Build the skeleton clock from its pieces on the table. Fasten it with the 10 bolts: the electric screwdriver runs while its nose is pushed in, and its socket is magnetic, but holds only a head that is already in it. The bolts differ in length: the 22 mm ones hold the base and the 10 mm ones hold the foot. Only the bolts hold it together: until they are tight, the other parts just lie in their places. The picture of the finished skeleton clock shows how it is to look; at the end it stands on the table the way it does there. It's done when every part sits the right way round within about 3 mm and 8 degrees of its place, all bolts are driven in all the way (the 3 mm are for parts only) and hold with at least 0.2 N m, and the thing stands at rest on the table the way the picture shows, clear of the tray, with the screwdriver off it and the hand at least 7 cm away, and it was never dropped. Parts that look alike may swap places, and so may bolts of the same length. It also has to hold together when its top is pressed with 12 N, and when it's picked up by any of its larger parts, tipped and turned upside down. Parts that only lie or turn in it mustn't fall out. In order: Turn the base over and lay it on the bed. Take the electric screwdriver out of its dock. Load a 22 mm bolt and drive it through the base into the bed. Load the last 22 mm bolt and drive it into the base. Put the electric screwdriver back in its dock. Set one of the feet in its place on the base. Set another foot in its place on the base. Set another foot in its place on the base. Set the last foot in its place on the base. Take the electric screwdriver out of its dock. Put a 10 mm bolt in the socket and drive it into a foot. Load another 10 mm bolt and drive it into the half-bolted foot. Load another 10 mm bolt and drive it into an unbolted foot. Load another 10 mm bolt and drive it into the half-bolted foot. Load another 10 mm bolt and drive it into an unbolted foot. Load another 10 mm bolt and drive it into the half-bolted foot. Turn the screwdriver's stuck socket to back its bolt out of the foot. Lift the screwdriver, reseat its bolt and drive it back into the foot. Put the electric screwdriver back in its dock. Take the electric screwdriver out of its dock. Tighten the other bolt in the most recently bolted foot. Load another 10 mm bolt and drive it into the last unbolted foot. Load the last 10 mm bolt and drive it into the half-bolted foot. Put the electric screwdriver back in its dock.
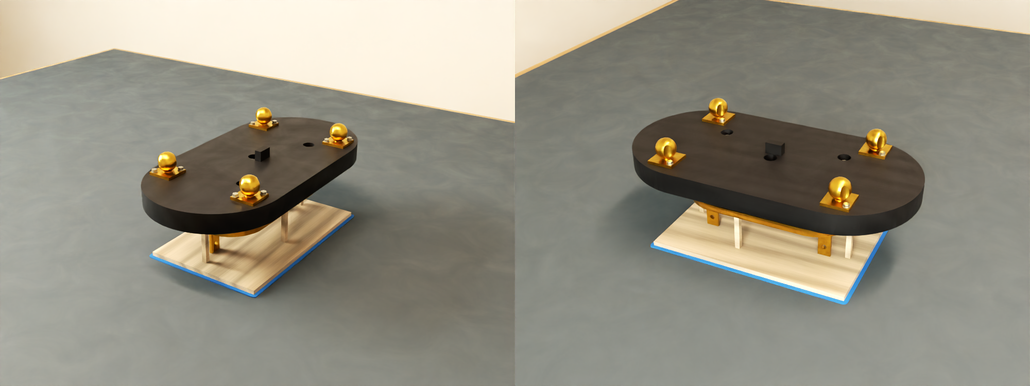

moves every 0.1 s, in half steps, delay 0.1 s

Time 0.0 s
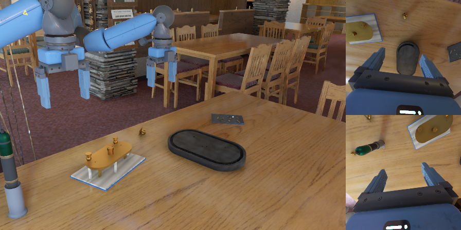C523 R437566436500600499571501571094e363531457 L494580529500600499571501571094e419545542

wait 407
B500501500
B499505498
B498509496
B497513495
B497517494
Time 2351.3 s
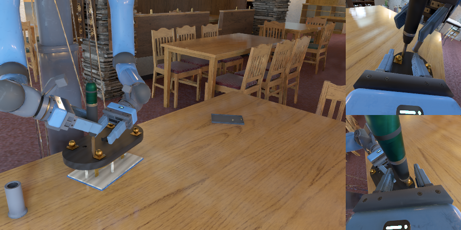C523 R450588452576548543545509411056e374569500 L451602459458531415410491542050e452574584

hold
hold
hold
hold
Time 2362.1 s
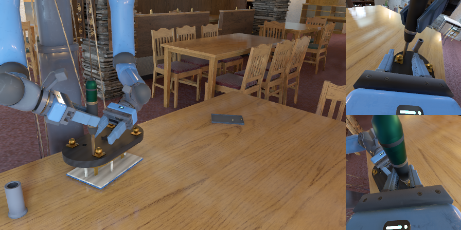C523 R450584453575549544546509411030e375569500 L451602459458531415410491542050e452574584

R494490503497500494500
hold
R498490500500502498500
R500490498502502500500
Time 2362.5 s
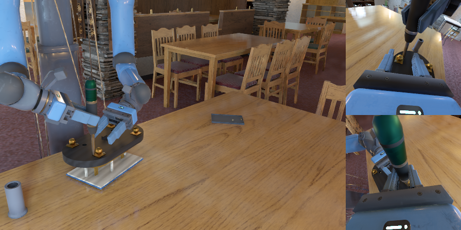C523 R450584453576548543546507411029e374569501 L451602459458531415410491542050e452574584

R499488496504500499500
R498490498
R496488501
R494488503499500496500
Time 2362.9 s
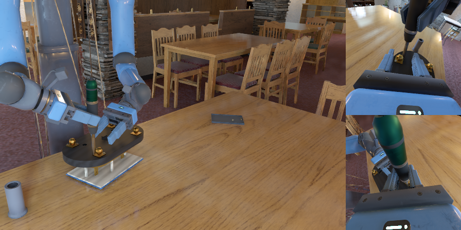C523 R450584453576549543545509411030e375569500 L451602459458531415410491542050e452574584

R494490503497502494500
R496490503
R498488500502500498500
R500488498
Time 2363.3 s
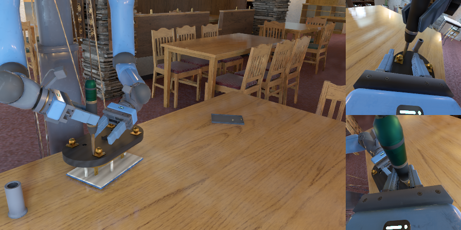C523 R450583453576549542545507411029e374569501 L451602459458531415410491542050e452574584

R500490498504500499500
R498490498
R496488501500500498500
hold
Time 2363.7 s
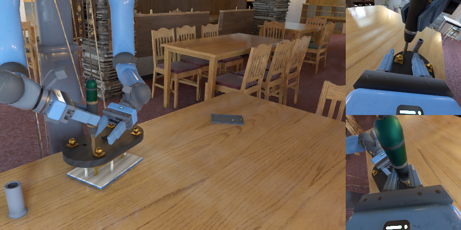C523 R450583453576549543546508411030e374569500 L451602459458531415410491542050e452574584

hold
hold
hold
hold
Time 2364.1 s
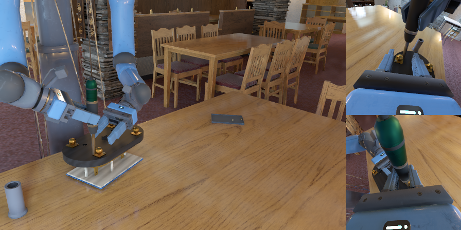C523 R450583453576549543545508411029e374569500 L451602459458531415410491542050e452574584

hold
R498490500
hold
R498490500501502496500
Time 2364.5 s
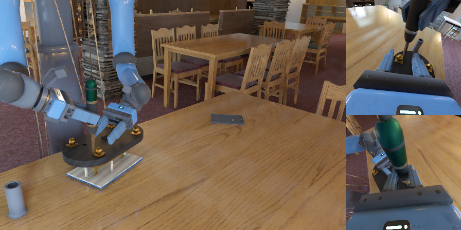C523 R450583453575549543546508412030e375569500 L451602459458531415410491542050e452574584

hold
hold
hold
hold
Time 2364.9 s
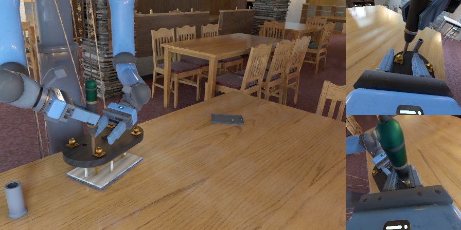C523 R450583453576549543545508411029e374569500 L451602459458531415410491542050e452574584

hold
hold
hold
hold
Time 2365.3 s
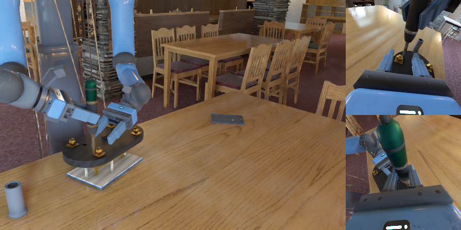C523 R450582453576548543545507411029e374569500 L451602459458531415410491542050e452574584

hold
hold
R498494502
R498494502
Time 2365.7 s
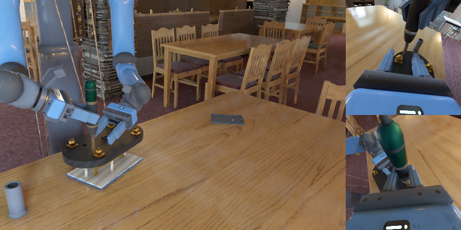C523 R450582452576548543545508411029e374569500 L451602459458531415410491542050e452574584

hold
hold
hold
hold
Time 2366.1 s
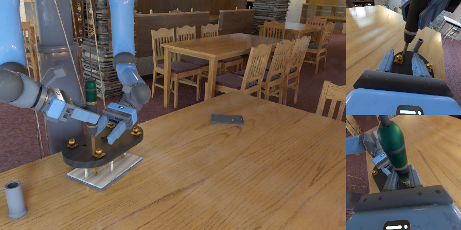C523 R450582453576549543545507411029e374569500 L451602459458531415410491542050e452574584

hold
hold
hold
hold
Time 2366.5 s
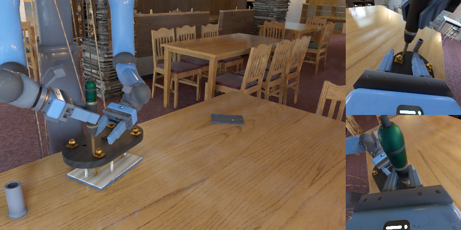C523 R450582453576548543545507411029e374569500 L451602459458531415410491542050e452574584

hold
hold
hold
hold
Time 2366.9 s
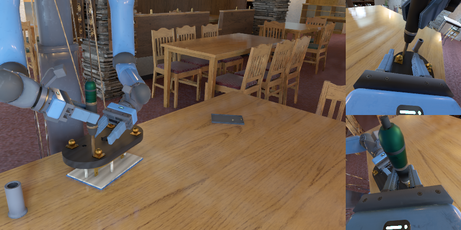C523 R450582452576549543546508411029e374569500 L451602459458531415410491542050e452574584

hold
hold
hold
hold
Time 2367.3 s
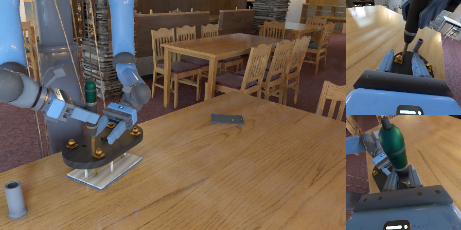C523 R450582452576549543545507411029e374569500 L451602459458531415410491542050e452574584

hold
hold
R499496504
R499494504
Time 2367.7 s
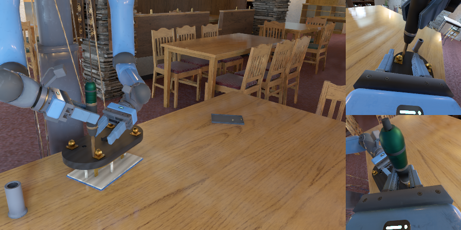C523 R450582452576549542545507411029e374569500 L451602459458531415410491542050e452574584

hold
hold
hold
hold
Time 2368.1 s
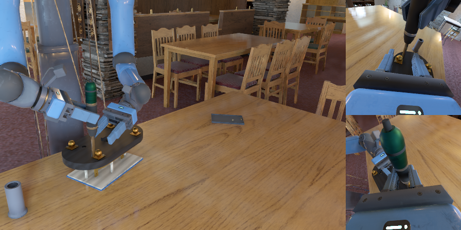C523 R450582452576549542545507411030e374569500 L451602459458531415410491542050e452574584

hold
hold
hold
hold
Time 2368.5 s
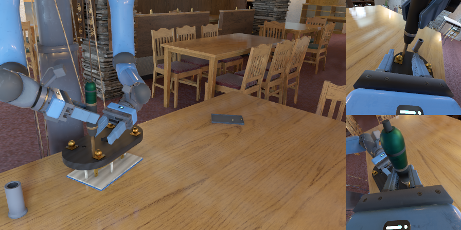C523 R450582452576549542545507411029e374569500 L451602459458531415410491542050e452574584

hold
hold
hold
hold
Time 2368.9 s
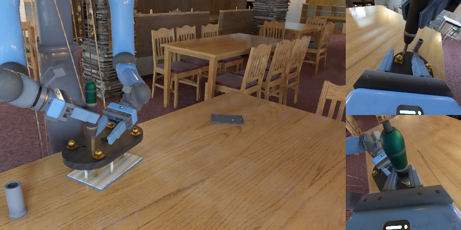C523 R450582452577549542545507411029e374569500 L451602459458531415410491542050e452574584

hold
hold
hold
hold
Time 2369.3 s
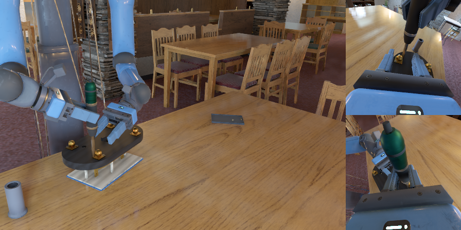C523 R450582452576548542545507411030e374569500 L451602459458531415410491542050e452574584

hold
hold
hold
hold
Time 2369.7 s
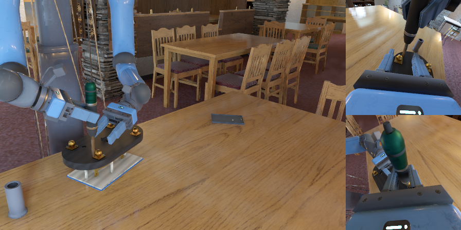C523 R450582452577548543545507411030e374569500 L451602459458531415410491542050e452574584

hold
hold
hold
hold
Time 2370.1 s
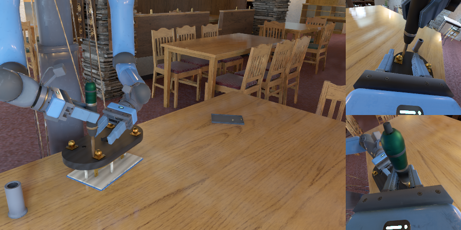C523 R450582452577548542545507411030e374569500 L451602459458531415410491542050e452574584

hold
hold
hold
hold
